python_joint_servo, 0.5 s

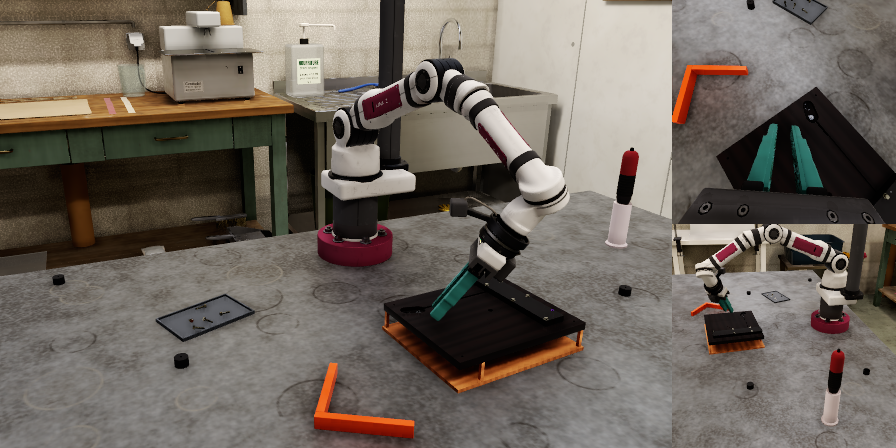R joints -6 60 63 -55 98 -68, 444 -54 83, -32 -45 -83, -80 59 -1, 19. Camera 1182 -538 537, -87 36 -34, 38 92 0
arm.servo_j([-0.106, 1.053, 1.096, -0.958, 1.716, -1.192])
arm.gripper.move(0.019)

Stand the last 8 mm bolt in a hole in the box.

arm.servo_j([0.190, 1.015, 1.103, -0.673, 1.632, -0.903])
arm.gripper.move(0.024)
